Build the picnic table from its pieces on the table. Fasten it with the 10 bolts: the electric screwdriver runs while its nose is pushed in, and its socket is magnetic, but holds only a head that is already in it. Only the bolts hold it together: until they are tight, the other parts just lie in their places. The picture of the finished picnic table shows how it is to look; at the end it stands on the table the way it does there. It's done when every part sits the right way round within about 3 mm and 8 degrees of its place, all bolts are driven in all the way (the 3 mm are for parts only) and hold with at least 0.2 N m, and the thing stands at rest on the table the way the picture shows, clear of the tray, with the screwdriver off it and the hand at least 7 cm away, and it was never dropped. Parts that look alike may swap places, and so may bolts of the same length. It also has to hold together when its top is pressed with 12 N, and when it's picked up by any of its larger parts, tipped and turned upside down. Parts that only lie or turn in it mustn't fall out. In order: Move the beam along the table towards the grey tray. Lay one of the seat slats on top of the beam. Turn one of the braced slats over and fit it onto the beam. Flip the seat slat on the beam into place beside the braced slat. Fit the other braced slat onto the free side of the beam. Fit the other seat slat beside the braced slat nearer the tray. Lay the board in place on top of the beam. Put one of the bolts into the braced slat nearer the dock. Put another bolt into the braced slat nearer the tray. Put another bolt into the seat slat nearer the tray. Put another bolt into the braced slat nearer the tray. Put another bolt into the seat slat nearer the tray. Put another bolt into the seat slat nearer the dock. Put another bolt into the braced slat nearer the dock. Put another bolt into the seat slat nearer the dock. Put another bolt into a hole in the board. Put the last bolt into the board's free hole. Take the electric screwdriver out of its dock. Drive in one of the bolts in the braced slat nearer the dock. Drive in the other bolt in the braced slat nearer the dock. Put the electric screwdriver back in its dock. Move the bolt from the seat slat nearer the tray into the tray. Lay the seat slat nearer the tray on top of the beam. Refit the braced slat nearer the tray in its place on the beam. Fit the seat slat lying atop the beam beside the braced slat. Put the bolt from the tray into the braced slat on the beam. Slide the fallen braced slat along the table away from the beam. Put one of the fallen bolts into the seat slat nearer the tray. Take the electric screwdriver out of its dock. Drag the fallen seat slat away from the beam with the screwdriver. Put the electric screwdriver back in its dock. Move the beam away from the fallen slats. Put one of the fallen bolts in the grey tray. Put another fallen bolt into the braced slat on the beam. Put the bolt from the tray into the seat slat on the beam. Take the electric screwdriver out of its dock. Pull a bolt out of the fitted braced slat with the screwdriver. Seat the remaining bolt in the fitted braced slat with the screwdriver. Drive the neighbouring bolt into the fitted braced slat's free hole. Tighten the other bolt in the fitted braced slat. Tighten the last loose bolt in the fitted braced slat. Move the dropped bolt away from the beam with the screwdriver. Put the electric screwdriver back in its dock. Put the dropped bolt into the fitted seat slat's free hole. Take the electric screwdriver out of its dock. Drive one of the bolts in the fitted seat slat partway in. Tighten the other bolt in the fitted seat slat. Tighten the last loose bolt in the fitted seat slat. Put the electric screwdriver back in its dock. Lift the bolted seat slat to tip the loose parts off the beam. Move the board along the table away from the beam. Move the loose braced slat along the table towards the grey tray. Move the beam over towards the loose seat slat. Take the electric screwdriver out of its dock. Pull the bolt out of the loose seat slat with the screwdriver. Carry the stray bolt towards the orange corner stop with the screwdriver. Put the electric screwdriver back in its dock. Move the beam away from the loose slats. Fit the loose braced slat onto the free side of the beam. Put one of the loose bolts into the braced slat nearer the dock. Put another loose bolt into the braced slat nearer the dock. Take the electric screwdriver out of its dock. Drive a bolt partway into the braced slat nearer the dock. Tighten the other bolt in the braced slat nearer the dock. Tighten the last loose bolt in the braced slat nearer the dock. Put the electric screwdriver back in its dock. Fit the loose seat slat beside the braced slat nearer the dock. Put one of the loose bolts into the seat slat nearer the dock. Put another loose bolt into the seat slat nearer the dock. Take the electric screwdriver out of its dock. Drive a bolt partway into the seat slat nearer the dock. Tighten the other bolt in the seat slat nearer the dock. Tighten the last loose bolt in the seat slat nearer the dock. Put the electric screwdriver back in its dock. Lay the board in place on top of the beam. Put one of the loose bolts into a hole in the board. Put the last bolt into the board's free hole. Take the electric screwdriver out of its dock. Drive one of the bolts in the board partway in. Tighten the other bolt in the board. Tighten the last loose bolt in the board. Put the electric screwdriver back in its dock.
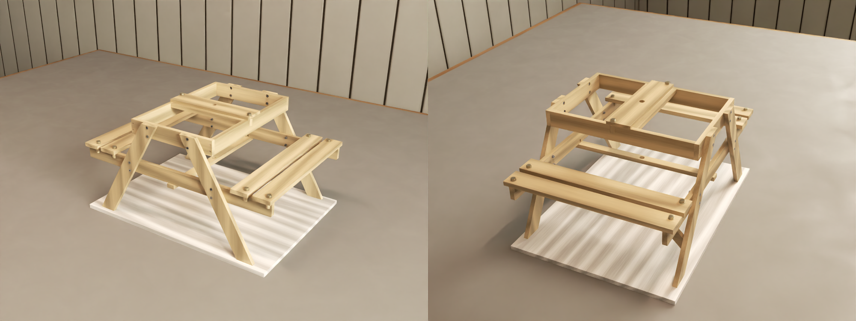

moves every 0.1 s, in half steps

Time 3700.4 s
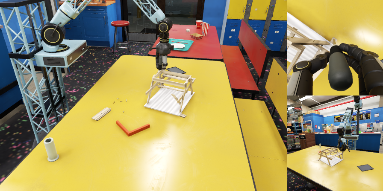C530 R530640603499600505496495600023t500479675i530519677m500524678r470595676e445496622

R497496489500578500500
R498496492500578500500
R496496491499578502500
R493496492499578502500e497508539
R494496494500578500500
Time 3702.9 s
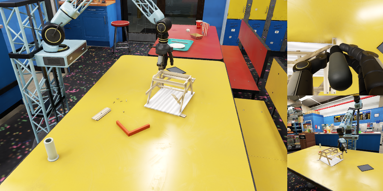C530 R530640602502600504546495589022t500479675i530519677m500524678r470595676e445497629

R498496499
hold
hold
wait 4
R500496500502492501500
R501496503502466501500
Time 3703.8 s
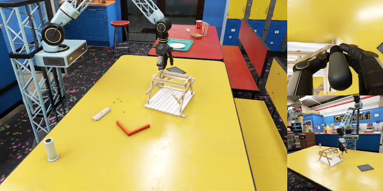C530 R530640602502600505544495590022t500479675i530519677m500524678r470595676e445497629

R502496505500440500500
R502494508500428500500e502496476
R502494508500426500500
R500496509500426500500
R496496507502428501500
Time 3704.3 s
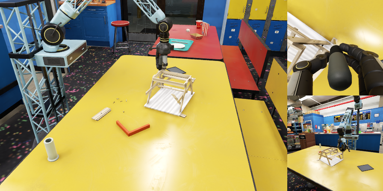C530 R530640604499600504481495598022t500479675i530519677m500524678r470595676e445496622

R496496507502428501500e500496475
R497496505500442500500
R499496502500496500500
R500496496500552500500
R502496492500576500500
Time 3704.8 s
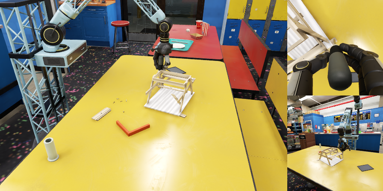C530 R530640605497600505456495589022t500479675i530519677m500524678r470595676e445496619

R502496492500580500500e500504534
R500496491500578500500
R498496490500578500500
R497496489500578500500
R496496491500578500500e497508539
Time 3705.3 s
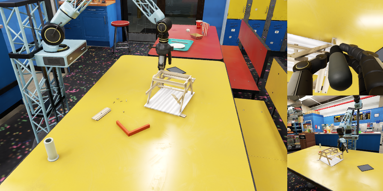C530 R530640602502600505535495593022t500479675i530519677m500524678r470595676e445496627

R494496494499578502500
R494496494499578502500
R492494494500578500500
R489494494500576500500e494508540
R489496499500576500500
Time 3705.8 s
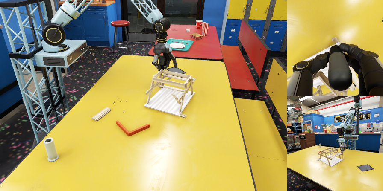C530 R528640600504600503589495545022t500479675i530519677m500524678r470595676e444499638

R491498500500578500500
R492496498500578500500e497516548
R492496498500562500500
R497498501500506500500
R505496498500450500500
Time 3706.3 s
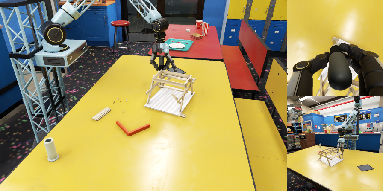C530 R527640601505600500600495496022t500479675i530519677m500524678r470595676e443502647

R510494498500424500500
R508496502500420500500e503488456
R508496502502420501500
R507496504502422501500
R505496503501422498500e504488463
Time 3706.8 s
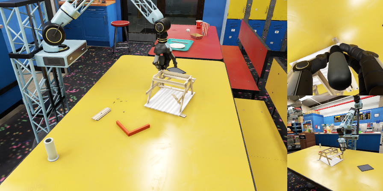C530 R529640601503600503577496564022t500479675i530519677m500524678r470595676e444498635

R503496506501422498500
R504494509500422500500
R505494507502422501500
R502494508502422501500
R501496507500424500500e502498471
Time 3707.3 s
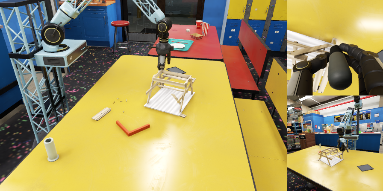C530 R530640603500600505513495599022t500479675i530519677m500524678r470595676e445496625

R500496509500424500500
R500496509502422501500
R499496506502422501500e501496473
R497496505500438500500
R498498504500494500500
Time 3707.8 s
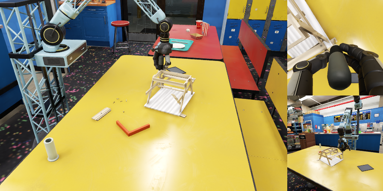C530 R530640605497600504451495587022t500479675i530519677m500524678r470595676e445496619

R501496494500550500500
R501496489500576500500
R500496491500580500500e499504531
R499496493500580500500
R499496493500578500500
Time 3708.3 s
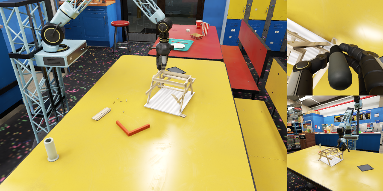C530 R530640603500600505507495600022t500479675i530519677m500524678r470595676e445496624

R498496492500578500500e497506535
R496496491500578500500
R492496494500578500500
R493496492500578500500
R492496494499578502500e498510542
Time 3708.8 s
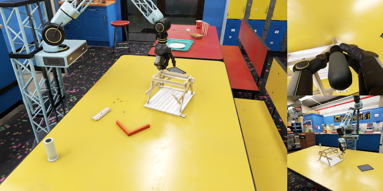C530 R529640601504600504572495569022t500479675i530519677m500524678r470595676e444498633

R491496495499576502500
R490498497500576500500e496512546
R490496497500578500500
R491496500500578500500
R491496500500564500500e497514539
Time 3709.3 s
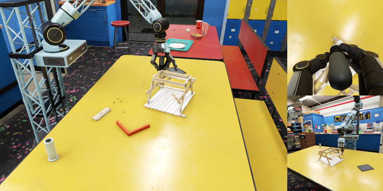C530 R527640600505600500600495502022t500479675i530519677m500524678r470595676e443501645

R496498498500510500500
R504496500500458500500
R507496499500436500500
R507496499500434500500e502488462
R506496501500434500500
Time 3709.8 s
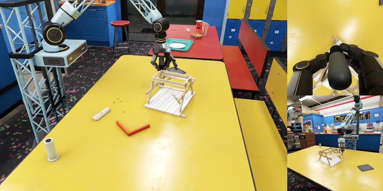C530 R528640600504600501595495530022t500479675i530519677m500524678r470595676e444500641

R508496502502434501500
R507496504502434501500e504492463
R505496503500434500500
R503496506501434498500
R504496505503440499500e503494472
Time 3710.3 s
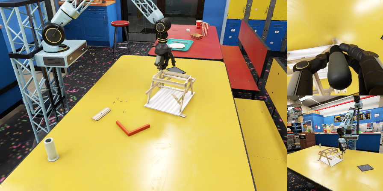C530 R529640601503600503564496577022t500479675i530519677m500524678r470595676e444497631

R504496502502464501500
hold
R499496502500500500500
R498496499
hold
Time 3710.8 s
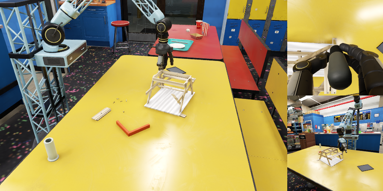C530 R530640602502600505546495589022t500479675i530519677m500524678r470595676e445497630

hold
hold
hold
hold
hold
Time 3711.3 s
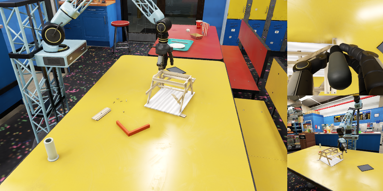C530 R530640602502600505546495589022t500479675i530519677m500524678r470595676e445497630

hold
R499496502500490500500
R500496504500462500500
R502496505500438500500
R503496506502428501500
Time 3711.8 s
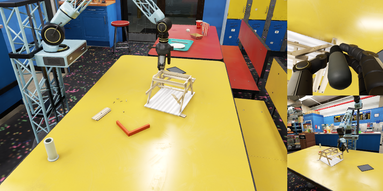C530 R530640603501600505515495599022t500479675i530519677m500524678r470595676e445496627

R502496510502426501500
R500496509500426500500e501496478
R498496508500428500500
R495496509500428500500
R496494503500446500500
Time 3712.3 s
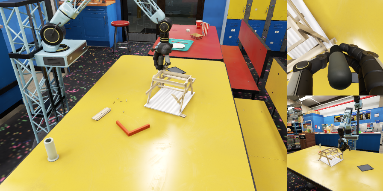C530 R530640605498600504454495589022t500479675i530519677m500524678r470595676e445495619

R498494499502502501500
R503496495502556501500e502504522
R502496492499576502500
R500496491499580502500
R498496490500580500500
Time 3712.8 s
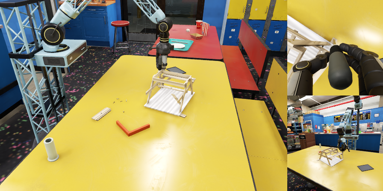C530 R530640603499600505501495600022t500479675i530519677m500524678r470595676e445496623

R498496492500578500500e497506535
R498496492500578500500
R495498493500578500500
R491496491500578500500
R492496494500578500500e496508541
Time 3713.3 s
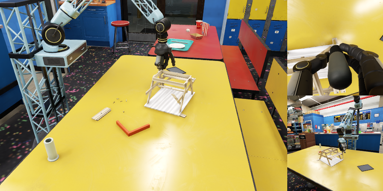C530 R529640601503600504568495573022t500479675i530519677m500524678r470595676e444497631

R491496495499578502500
R491496495499576502500
R491496495500576500500
R493496496500578500500e497514544
R491496500500578500500
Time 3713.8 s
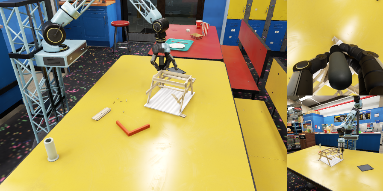C530 R527640600505600501600495508022t500479675i530519677m500524678r470595676e443500643

R493496501500558500500
R498496499500500500500e501502503
R507496499500446500500
R509496500500424500500t500524489
R508496502502420501500e504486454
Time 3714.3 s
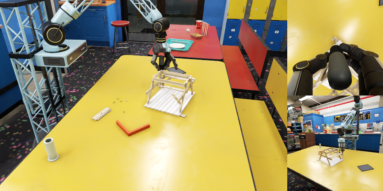C530 R528639600504600502595496532022t500479675i530519677m500524678r470595676e443500642

R507498504502420501500
R509498505500422500500
R504498505501422498500e502490462
R504498505503422499500
R505498507500422500500
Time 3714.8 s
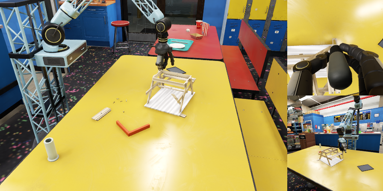C530 R530639602502600505547495588022t500479675i530519677m500524678r470595676e444497631

R505498507500422500500
R502498508500424500500e504496468
R501498507500424500500
R500498509502422501500
R500498509502422501500e503498472
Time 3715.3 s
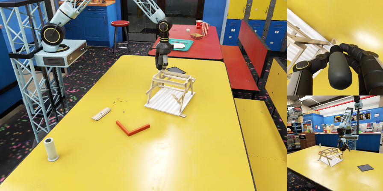C530 R530639604498600505483495598022t500479675i530519677m500524678r470595676e445496622

R499498506500422500500
R496498507500442500500
R498498499501502498500
R502498492500556500500e500504521
R501498494502578501500
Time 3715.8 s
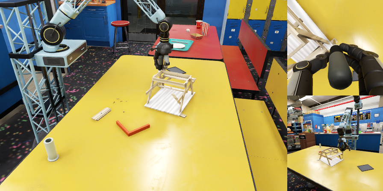C530 R530639604498600505471495596022t500479675i530519677m500524678r470595676e445496620

R501498494500580500500
R499498488500578500500e500506534
R499498493500578500500
R498498492500578500500
R496498491500578500500
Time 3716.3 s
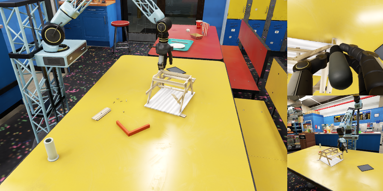C530 R530639602502600505544495590022t500479675i530519677m500524678r470595676e445497628

R493498492500578500500e497508539
R494498494499576502500
R493498496499576502500
R492498494500578500500
R490498497500578500500e494512545
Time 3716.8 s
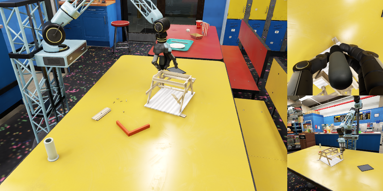C530 R528639600504600503593495537022t500479675i530519677m500524678r470595676e444499638

R491498500500578500500
R493496501500578500500
R494496499500560500500
R498498499499504502500e502504510
R504500500500454500500
